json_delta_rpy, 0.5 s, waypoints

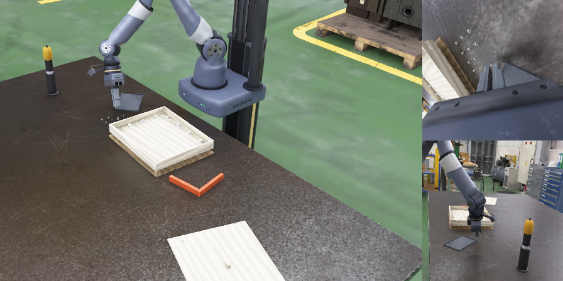R 479 -103 37, 19 42 -89, -20 -87 -46, 6. Base. Camera 1512 1478 1062, -60 -60 -54, -73 68 5

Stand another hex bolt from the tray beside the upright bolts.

{"arm": {"position": {"x": 14.8, "y": 13.2, "z": -2.8}, "rotation": {"roll": -17.6, "pitch": -9.0, "yaw": 30.3}, "grip": 0.03}, "base": {"forward": 0.0, "left": 0.2, "turn_left": 0.0}}
